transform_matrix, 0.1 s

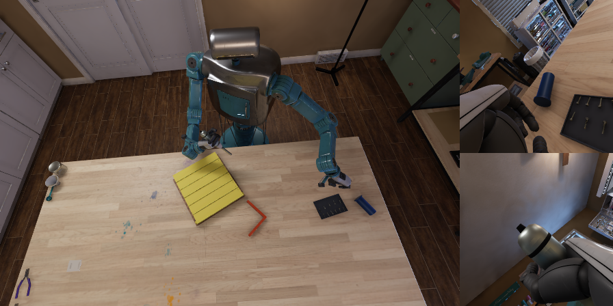R 389 43 304, -87 30 39, 47 74 48, 0, tips 35 63 103, 20 37 69, 5 36 69. L 337 669 92, -1 5 -100, 19 -98 -5, 3, tips 18 -34 106, 18 -60 108, 6 -43 74. Base. Camera 850 386 1157, -38 -25 -89, -44 90 -6
right matrix: 0.142 0.472 -0.870 0.389 -0.597 0.742 0.304 0.043 0.789 0.477 0.387 0.304; gripper: 0.000; thumb: 0.035 0.063 0.103; index: 0.020 0.037 0.069; middle: 0.005 0.036 0.069
left matrix: 0.982 0.188 -0.010 0.337 0.189 -0.981 0.050 0.669 -0.001 -0.051 -0.999 0.092; gripper: 0.003; thumb: 0.018 -0.034 0.106; index: 0.018 -0.060 0.108; middle: 0.006 -0.043 0.074
base: 0.000 0.000 0.000

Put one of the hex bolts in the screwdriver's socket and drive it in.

right matrix: 0.138 0.469 -0.873 0.389 -0.597 0.742 0.304 0.043 0.790 0.479 0.382 0.305; thumb: 0.035 0.065 0.102; index: 0.021 0.045 0.058; middle: 0.005 0.046 0.057
left matrix: 0.975 0.221 -0.011 0.334 0.222 -0.974 0.050 0.672 0.000 -0.052 -0.999 0.092
